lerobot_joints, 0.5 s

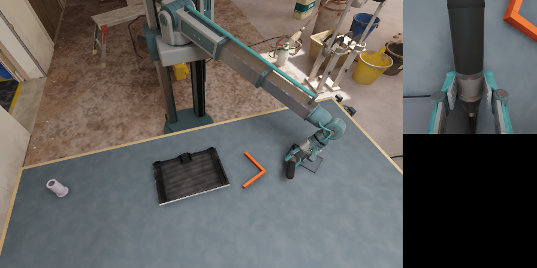R joints -30 79 213 213 -22 -95 -106, 792 330 43, -4 -46 -89, -67 -65 37, 34. Torso joints 690. Base. Camera 1177 -178 909, -59 14 -79, 27 96 -3
{"j1.pos": -30.2, "j2.pos": 78.5, "j3.pos": 213.5, "j4.pos": 213.5, "j5.pos": -22.4, "j6.pos": -95.0, "j7.pos": -106.0, "grip.pos": 35, "t1.pos": 690.0, "forward.pos": 0.0, "left.pos": 0.0, "turn_left.pos": 0.0}

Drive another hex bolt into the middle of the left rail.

{"j1.pos": -28.2, "j2.pos": 78.5, "j3.pos": 169.4, "j4.pos": 169.4, "j5.pos": -15.5, "j6.pos": -72.7, "j7.pos": -108.8, "grip.pos": 0, "t1.pos": 690.0, "forward.pos": 0.0, "left.pos": 0.0, "turn_left.pos": 0.0}
